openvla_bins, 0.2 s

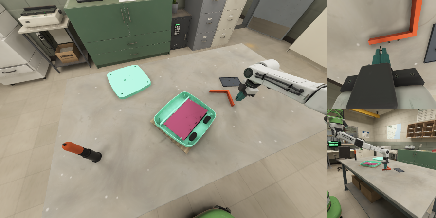R 486 -68 717, 0 55 83, 3 -83 55, 6. Base. Head -20 56. Camera 1364, 0 -56 -83

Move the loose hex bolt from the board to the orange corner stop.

128 129 130 128 128 128 0 128 128 128 128 128
